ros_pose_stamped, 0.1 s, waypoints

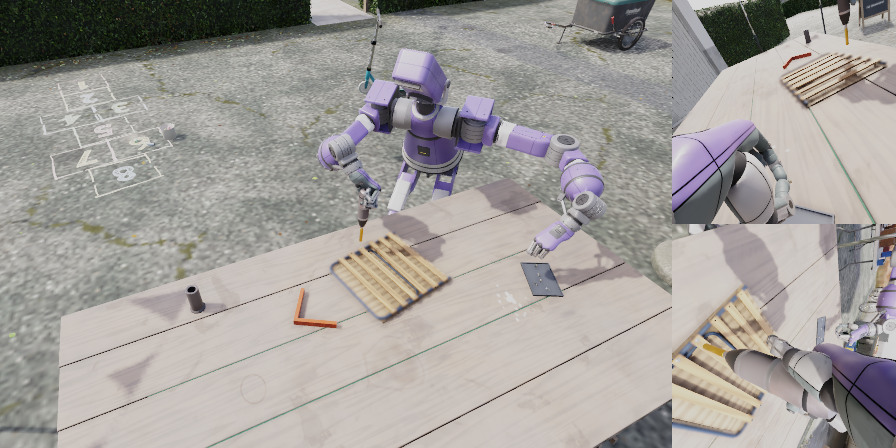R 656 -26 222, 74 25 -63, -56 75 -36, 0, tips 70 93 79, 21 38 85, 5 39 74, -12 43 47. L 466 499 90, -10 -17 -98, -85 53 -1, 0, tips 18 -41 106, 19 -54 107, 6 -43 68, -10 -42 60. Base. Camera 1641 343 1063, -69 -33 -64, -42 91 -1
right_pose: {position: {x: 0.6558, y: -0.0263, z: 0.2215}, orientation: {x: -0.354, y: 0.829, z: -0.035, w: 0.431}}
right_gripper: {position: 0.0000}
right_thumb: {thumb_x: 0.0704, thumb_y: 0.0929, thumb_z: 0.0789}
right_index: {index_x: 0.0211, index_y: 0.0383, index_z: 0.0847}
right_middle: {middle_x: 0.0046, middle_y: 0.0388, middle_z: 0.0736}
right_ring: {ring_x: -0.0125, ring_y: 0.0426, ring_z: 0.0471}
left_pose: {position: {x: 0.4663, y: 0.4993, z: 0.0901}, orientation: {x: 0.483, y: -0.870, z: 0.052, w: 0.086}}
left_gripper: {position: 0.0000}
left_thumb: {thumb_x: 0.0179, thumb_y: -0.0407, thumb_z: 0.1057}
left_index: {index_x: 0.0189, index_y: -0.0539, index_z: 0.1072}
left_middle: {middle_x: 0.0060, middle_y: -0.0434, middle_z: 0.0679}
left_ring: {ring_x: -0.0102, ring_y: -0.0418, ring_z: 0.0602}
base: {forward: 0.0000, left: 0.0000, turn_left: 0.000}

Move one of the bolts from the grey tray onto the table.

right_pose: {position: {x: 0.6550, y: -0.0258, z: 0.2225}, orientation: {x: -0.355, y: 0.830, z: -0.036, w: 0.428}}
right_thumb: {thumb_x: 0.0646, thumb_y: 0.0954, thumb_z: 0.0807}
right_index: {index_x: 0.0209, index_y: 0.0375, index_z: 0.0801}
right_middle: {middle_x: 0.0049, middle_y: 0.0391, middle_z: 0.0670}
right_ring: {ring_x: -0.0123, ring_y: 0.0456, ring_z: 0.0473}
left_pose: {position: {x: 0.4476, y: 0.4553, z: 0.0879}, orientation: {x: 0.366, y: -0.927, z: 0.036, w: 0.075}}
left_thumb: {thumb_x: 0.0179, thumb_y: -0.0418, thumb_z: 0.1052}
left_index: {index_x: 0.0190, index_y: -0.0511, index_z: 0.1055}
left_middle: {middle_x: 0.0068, middle_y: -0.0435, middle_z: 0.0672}
left_ring: {ring_x: -0.0102, ring_y: -0.0418, ring_z: 0.0599}
base: {forward: 0.0001, left: 0.0000, turn_left: 0.000}
